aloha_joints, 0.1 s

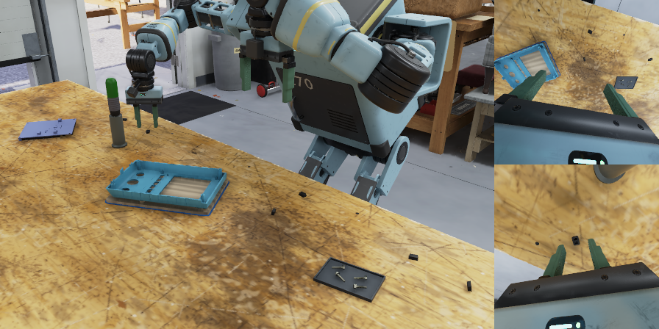R joints 72 98 -63 119 85 -69 158, 345 -495 30, 0 0 -100, 72 -69 0, 43. L joints 124 27 -63 111 -76 115 -92, 419 104 286, 0 0 -100, 0 100 0, 110. Torso joints 356. Base. Camera 1158 793 597, -63 -64 -44, -71 71 -1
[2.161, 0.463, -1.102, 1.936, -1.332, 2.009, -1.604, 1.00, 1.264, 1.702, -1.092, 2.084, 1.480, -1.210, 2.755, 0.39, 0.356, 0.000, 0.000, 0.000]

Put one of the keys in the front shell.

[2.161, 0.463, -1.102, 1.936, -1.332, 2.009, -1.604, 1.00, 1.259, 1.700, -1.096, 2.085, 1.474, -1.202, 2.759, 0.30, 0.356, 0.000, 0.000, 0.000]
